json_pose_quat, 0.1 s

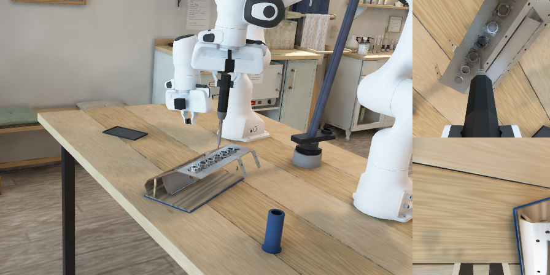R 379 -206 136, -5 17 -98, -20 96 18, 13. L 435 50 327, 0 -2 -100, 84 -54 1, 28. Camera 1229 1119 595, -54 -78 -31, -83 55 8
{"right": {"position": [0.379, -0.206, 0.136], "rotation": [0.017, 0.101, -0.991, -0.088], "gripper": 0.013}, "left": {"position": [0.435, 0.050, 0.327], "rotation": [0.009, 0.878, 0.479, -0.005], "gripper": 0.028}}

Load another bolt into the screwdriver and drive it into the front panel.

{"right": {"position": [0.372, -0.201, 0.131], "rotation": [-0.002, 0.192, -0.981, -0.017]}, "left": {"position": [0.434, 0.050, 0.320], "rotation": [0.006, 0.878, 0.479, -0.004], "gripper": 0.000}}
